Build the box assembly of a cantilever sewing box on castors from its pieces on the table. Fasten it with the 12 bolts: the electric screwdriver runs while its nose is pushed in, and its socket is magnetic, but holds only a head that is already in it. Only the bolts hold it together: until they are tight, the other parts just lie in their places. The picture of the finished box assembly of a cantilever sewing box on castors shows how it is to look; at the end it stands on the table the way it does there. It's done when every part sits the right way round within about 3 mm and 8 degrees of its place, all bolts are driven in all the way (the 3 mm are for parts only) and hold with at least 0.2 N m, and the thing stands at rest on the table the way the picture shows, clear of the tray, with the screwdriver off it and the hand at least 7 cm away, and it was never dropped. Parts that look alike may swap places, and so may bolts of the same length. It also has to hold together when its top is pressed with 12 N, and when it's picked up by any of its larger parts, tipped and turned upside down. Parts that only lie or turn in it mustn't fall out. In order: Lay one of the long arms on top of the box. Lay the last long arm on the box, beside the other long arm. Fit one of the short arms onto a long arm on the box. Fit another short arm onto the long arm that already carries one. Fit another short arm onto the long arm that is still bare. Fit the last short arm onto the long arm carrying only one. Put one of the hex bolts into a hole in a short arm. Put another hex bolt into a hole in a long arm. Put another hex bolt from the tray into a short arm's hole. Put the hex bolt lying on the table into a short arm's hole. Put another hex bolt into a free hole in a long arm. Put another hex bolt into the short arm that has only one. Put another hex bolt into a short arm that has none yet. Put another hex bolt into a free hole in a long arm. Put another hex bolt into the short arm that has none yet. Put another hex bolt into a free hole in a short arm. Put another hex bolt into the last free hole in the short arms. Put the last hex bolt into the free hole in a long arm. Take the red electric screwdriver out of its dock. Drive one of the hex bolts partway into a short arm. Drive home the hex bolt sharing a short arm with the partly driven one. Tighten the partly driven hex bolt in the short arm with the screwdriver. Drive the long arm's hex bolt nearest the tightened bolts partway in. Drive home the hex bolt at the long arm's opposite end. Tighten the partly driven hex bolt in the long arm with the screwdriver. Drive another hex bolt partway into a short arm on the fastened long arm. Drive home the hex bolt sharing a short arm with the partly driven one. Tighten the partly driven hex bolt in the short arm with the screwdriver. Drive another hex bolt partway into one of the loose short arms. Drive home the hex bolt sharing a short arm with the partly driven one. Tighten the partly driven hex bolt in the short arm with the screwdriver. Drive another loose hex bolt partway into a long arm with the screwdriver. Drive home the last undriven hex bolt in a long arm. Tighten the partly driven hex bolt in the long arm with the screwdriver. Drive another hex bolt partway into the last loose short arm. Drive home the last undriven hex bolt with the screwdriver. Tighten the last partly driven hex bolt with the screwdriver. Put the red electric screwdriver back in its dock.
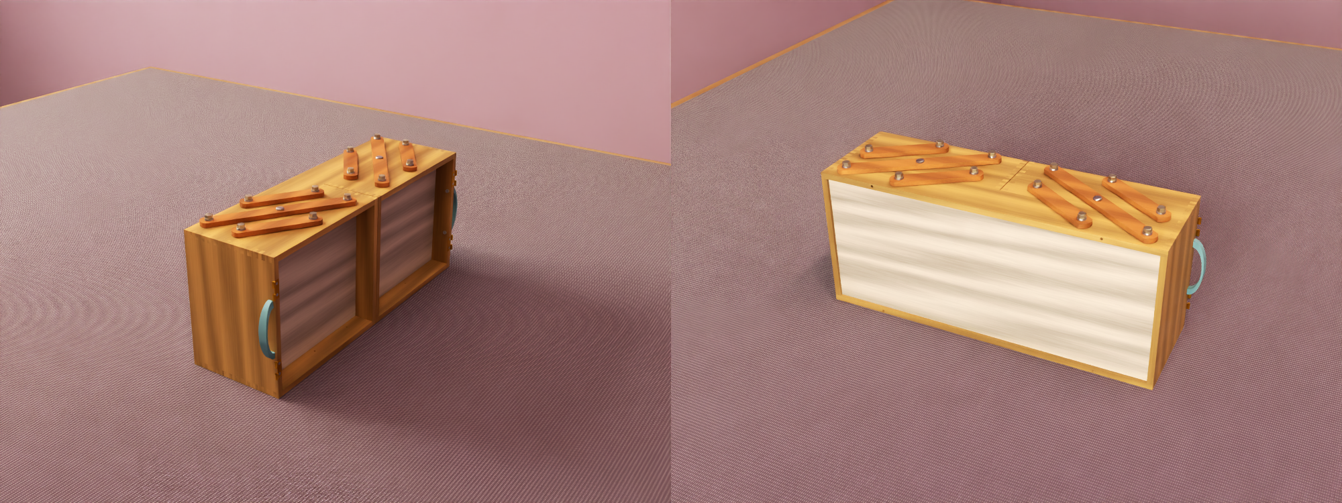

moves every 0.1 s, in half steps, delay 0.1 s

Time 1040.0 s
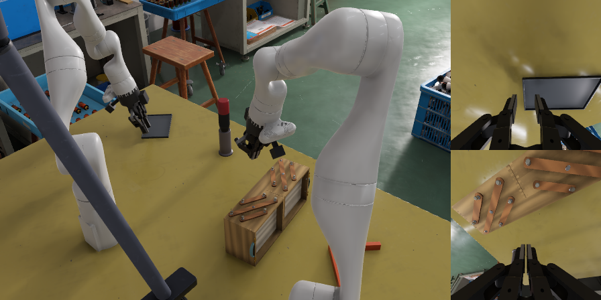C537 R511683497485595529411500454003e545569409 L420723591527596498502502600030e392585543

L500500500500494500500
hold
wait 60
L503500500
L504500498500502500500
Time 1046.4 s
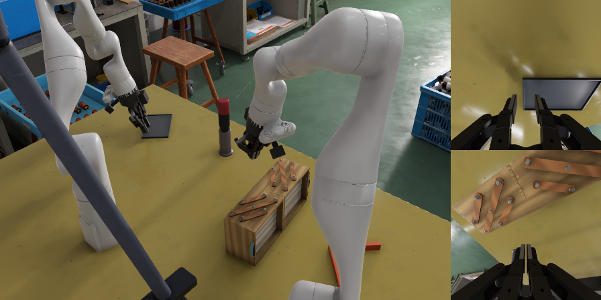C537 R511683497485595529411500454003e545569409 L420723591527596498499502600030e392585543

L506500499
L506500499500502500500
L506500499500502500500
L503500500500502500500
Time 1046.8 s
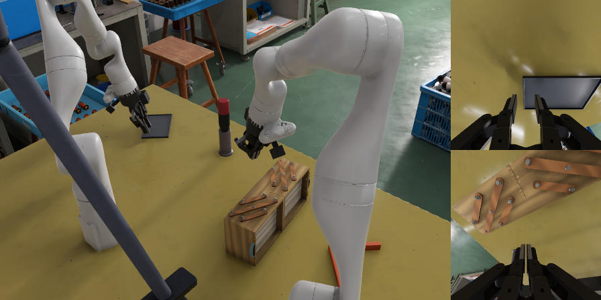C537 R511683497485595529411500454003e545569409 L421723590527596498500502600030e393585543

hold
hold
L500500500
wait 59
L506500499
L516500499
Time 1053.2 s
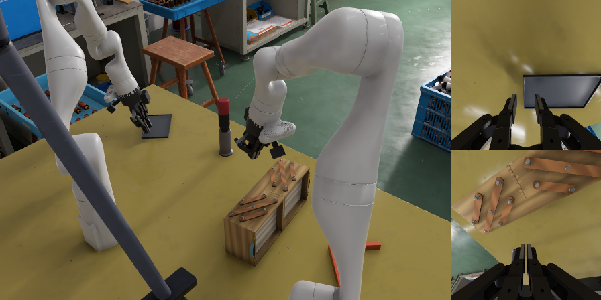C537 R511683497485595529411500454003e545569409 L421723590527596498501502600030e393585543

L523500500500502500500
L527502501
L527502501
L523502500500502500500
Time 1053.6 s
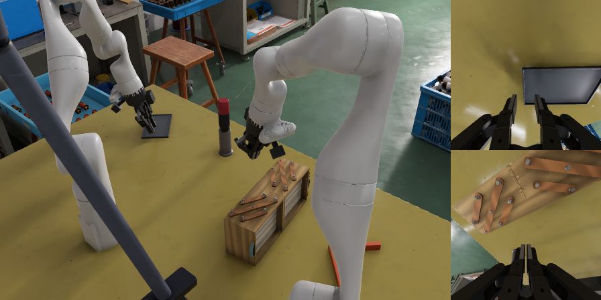C537 R511683497485595529411500454003e545569409 L426723590527596498502502600030e395585543

L513500500
hold
hold
hold
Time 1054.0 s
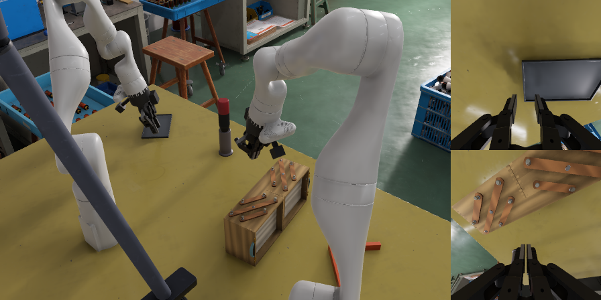C537 R511683497485595529411500454003e545569409 L428723590527596497502502600030e397585544

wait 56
L497500500
L492498501500502500500
L484498501
L477500500500504500500
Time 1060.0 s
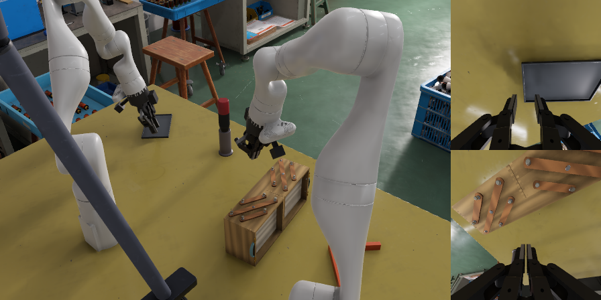C537 R511683497485595529411500454003e545569409 L427723591527596497503502600030e397585544

L474500501500506500500
L476500499500506500500
L483500499500504500500
L491502498
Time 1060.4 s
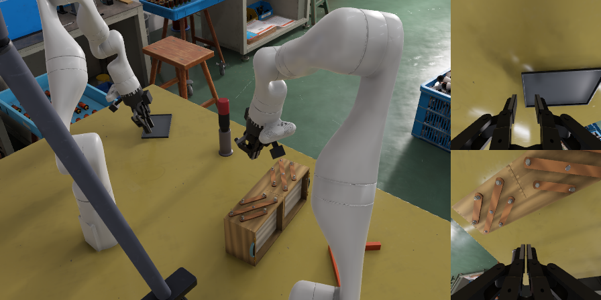C537 R511683497485595529411500454003e545569409 L422723590527596497507502600030e393585544

hold
L498500499
hold
hold
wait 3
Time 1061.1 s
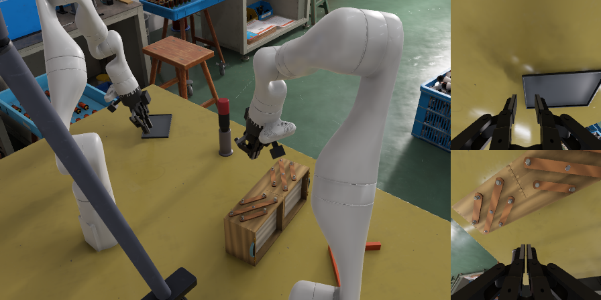C537 R511683497485595529411500454003e545569409 L421723590527596496507502600030e393585544

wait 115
R500502500
R497506500498496496500
R497512500496492492521
R494520501495486486500
R496526502492482481500
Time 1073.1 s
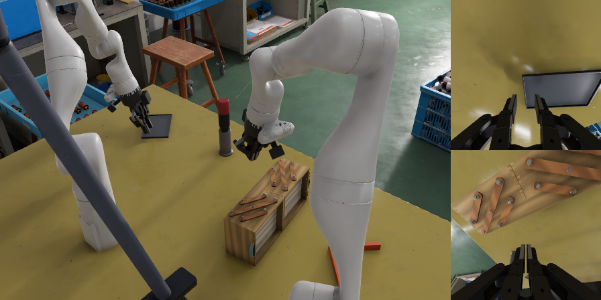C537 R510685497488596527413503450003e544570411 L421723590527596496507502600030e393585544

R490532500491478478500
R492534501491476476500
R492536501489476474500
R492536501488476476500
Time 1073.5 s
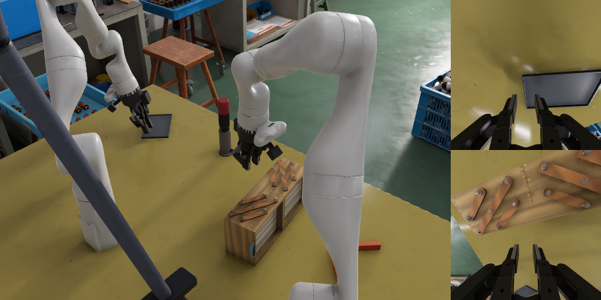C537 R509692497499598519424512436024e539574418 L421723590527596496507502600030e393585544

R493538500485474476500
R493538500485474476500
R490538500484474478500
R492536501486476479500
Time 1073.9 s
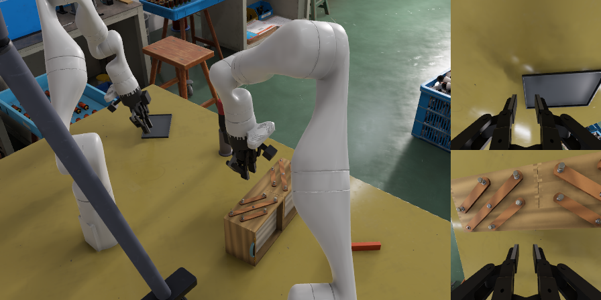C537 R507699498513599510440516422024e531581428 L421723590527596496507502600030e393585544

R494536501483476479500
R489536502483474479500
R492540501480474480500
R490540503479476481500
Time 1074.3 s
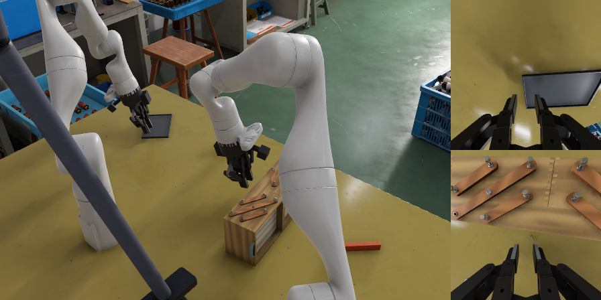C537 R505707498526597502457513411024e523589438 L421723590527596496507502600030e393585544

R493540502479476481500
R491538498482478484500
R496538499485482486500
R500536500489488492500
